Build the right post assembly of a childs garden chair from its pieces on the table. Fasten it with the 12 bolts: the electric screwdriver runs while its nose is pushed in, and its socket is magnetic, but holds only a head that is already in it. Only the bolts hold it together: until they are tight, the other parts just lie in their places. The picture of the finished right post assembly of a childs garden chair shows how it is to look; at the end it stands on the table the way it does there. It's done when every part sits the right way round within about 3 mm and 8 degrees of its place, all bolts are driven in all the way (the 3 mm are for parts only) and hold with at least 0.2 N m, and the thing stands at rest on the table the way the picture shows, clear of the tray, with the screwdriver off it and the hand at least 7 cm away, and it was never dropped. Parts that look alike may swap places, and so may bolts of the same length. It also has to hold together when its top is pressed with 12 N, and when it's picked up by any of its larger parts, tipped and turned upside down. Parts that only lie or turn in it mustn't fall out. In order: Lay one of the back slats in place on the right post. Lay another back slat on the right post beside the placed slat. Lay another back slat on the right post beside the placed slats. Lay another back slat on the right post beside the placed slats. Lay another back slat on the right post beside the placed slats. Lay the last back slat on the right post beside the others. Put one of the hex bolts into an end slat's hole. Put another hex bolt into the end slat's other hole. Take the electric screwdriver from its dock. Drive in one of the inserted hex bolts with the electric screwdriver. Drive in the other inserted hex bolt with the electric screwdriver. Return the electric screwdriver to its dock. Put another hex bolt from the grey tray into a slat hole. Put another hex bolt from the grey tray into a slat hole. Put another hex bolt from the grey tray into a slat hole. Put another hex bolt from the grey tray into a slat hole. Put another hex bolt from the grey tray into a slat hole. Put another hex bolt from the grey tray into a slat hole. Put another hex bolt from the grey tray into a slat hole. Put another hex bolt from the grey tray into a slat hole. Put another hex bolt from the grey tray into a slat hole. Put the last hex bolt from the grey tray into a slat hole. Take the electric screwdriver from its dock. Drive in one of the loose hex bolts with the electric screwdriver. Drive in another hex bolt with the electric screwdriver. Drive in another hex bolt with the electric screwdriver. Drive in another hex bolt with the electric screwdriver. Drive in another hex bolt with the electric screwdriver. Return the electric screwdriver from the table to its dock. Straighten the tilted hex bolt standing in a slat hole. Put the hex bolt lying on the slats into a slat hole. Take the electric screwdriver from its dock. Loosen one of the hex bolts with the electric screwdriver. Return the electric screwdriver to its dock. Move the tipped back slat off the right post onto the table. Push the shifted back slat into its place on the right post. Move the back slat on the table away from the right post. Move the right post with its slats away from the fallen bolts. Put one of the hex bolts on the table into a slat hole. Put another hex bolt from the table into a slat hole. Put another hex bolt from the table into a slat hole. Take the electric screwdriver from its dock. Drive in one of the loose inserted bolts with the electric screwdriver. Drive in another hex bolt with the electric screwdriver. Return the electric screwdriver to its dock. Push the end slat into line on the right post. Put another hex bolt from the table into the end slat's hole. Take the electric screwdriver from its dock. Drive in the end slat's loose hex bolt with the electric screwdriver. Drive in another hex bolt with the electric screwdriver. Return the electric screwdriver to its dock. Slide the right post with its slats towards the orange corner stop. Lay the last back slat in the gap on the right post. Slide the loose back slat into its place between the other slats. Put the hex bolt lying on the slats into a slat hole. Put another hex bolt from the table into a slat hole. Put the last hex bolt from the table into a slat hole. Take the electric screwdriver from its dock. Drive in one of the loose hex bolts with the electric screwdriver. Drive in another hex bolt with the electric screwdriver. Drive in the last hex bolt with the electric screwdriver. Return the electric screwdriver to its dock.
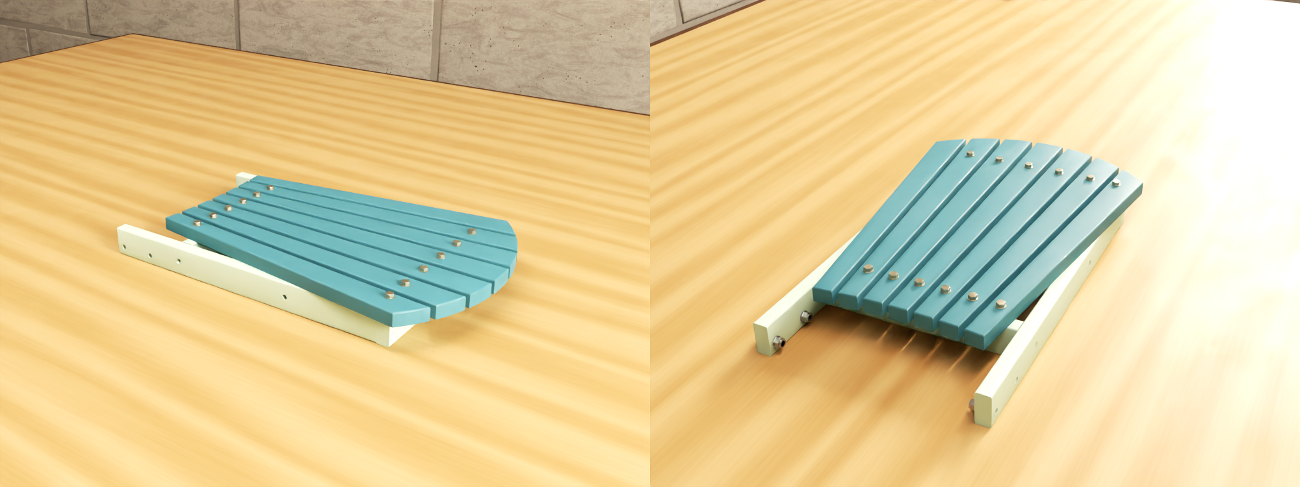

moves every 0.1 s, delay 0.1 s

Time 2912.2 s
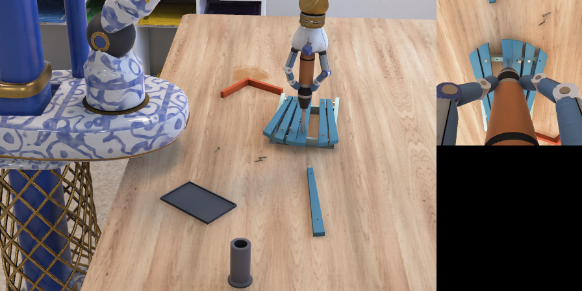C529 R554684661496600495424500566029t500476646i520511646m482510645e493583633

Rt501522489m519485487
Rt501522489
Rt501522489
Rt501521490
Rt501521490
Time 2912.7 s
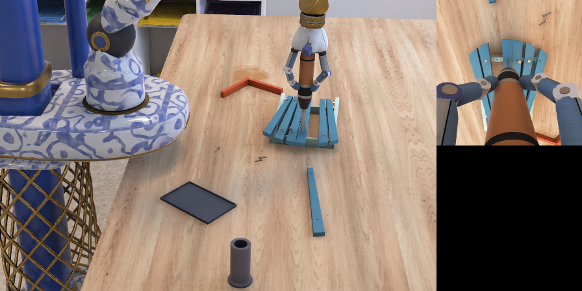C529 R554684661496600495424500566029t500476646i520511646m482510645e493583633

Rt501522489
Rt501522489
Rt501522489
Rt501521490
Rt501521490
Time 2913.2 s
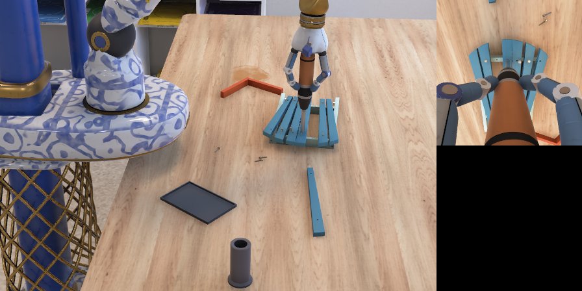C529 R554684661496600495424500566029t500476646i520511646m482510645e493583633

Rt501522489
Rt501522489
Rt501522489
Rt501521490
Rt501521490
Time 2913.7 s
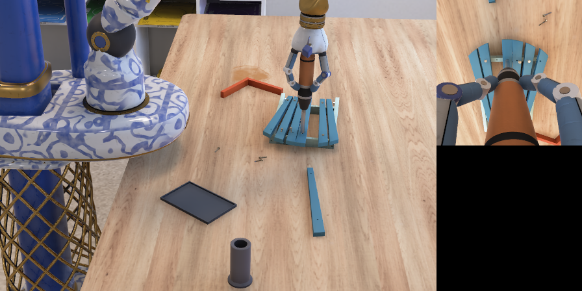C529 R554684661496600495424500566029t500476646i520511646m482510645e493583633

Rt501522489
Rt501522489
Rt501522489
Rt501522490
Rt501522490
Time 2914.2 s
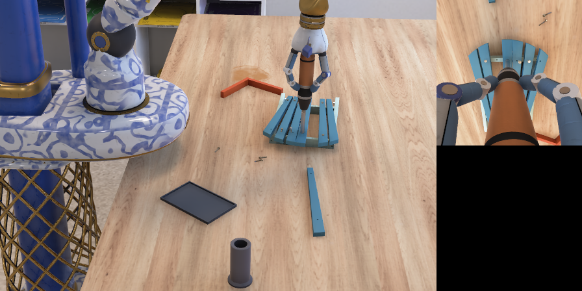C529 R554685661496600495424500566029t500476646i520511646m482510645e493583633

Rt501522490
Rt501522489
Rt501522489i475481482
Rt501522489
Rt501522489
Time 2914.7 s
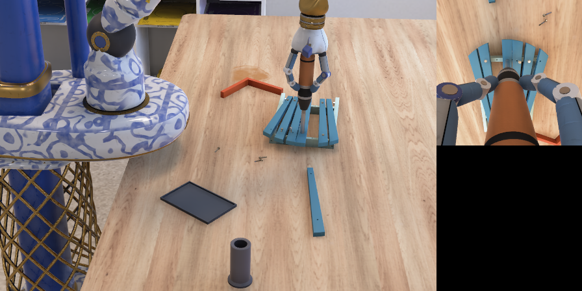C529 R554685661496600495424500566029t500476646i520511646m482510645e493583633

Rt501522489
Rt501522489
Rt501522489
Rt501522489
Rt501522489
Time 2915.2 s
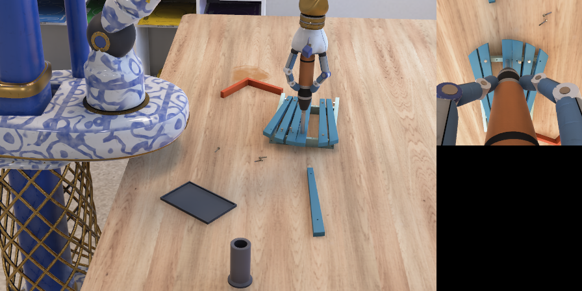C529 R554685661496600495424500565029t500476646i523507646m485512644e493583633

Rt501522490i470490483m513478488
Rt501522490m512476488
Rt501523489i471489483
Rt501523489m515478487
Rt501523489
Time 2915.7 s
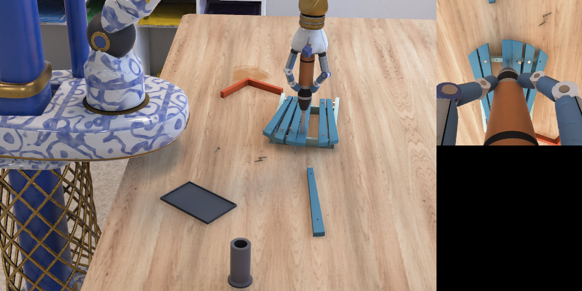C529 R554685661496600495424500565029t500476646i521508646m483511645e493583633

R501502500500500499500t501523489
Rt501522489i473488483m517479486
Rt501523489m517478486
Rt501523489
Rt501523489
